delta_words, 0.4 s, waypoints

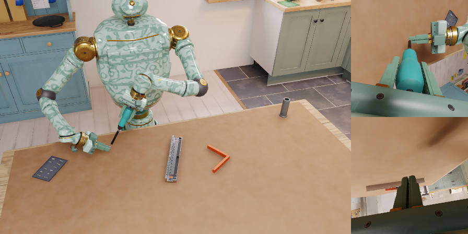R -355 1047 1158, 77 61 20, -26 0 97, 2. L -248 874 1185, -48 87 -13, -88 -47 12, 37. Base. Camera 1108, -1 60 80, 100 1 0

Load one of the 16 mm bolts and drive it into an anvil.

R right 0 close 2 L left 5 down 8 away 2 tipaway 0 close 10
